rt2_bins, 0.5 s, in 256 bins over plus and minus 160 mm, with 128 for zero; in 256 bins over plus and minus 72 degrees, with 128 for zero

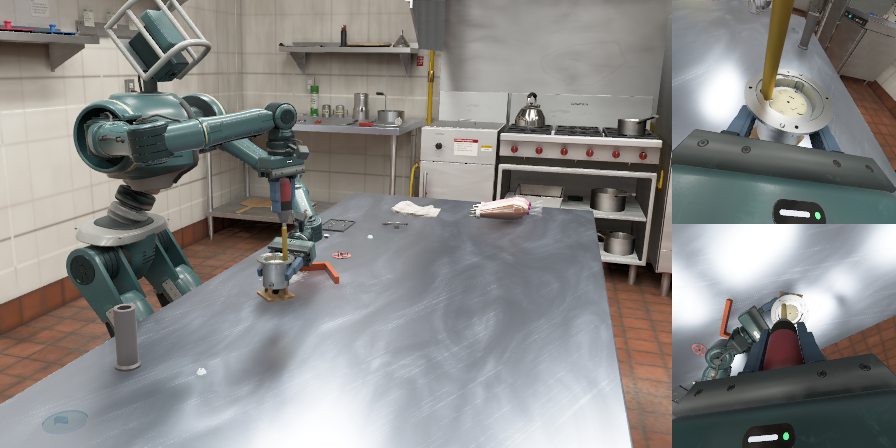R 497 -183 224, 3 0 -100, -34 -94 -1, 36. L 477 -189 60, -8 -95 -30, -100 8 0, 63. Base. Camera 1100 -1589 553, -31 92 -24, 95 32 1

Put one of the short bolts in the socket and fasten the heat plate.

0 128 128 122 128 128 128 255 128 128 128 128 128 128 133 128 128 128
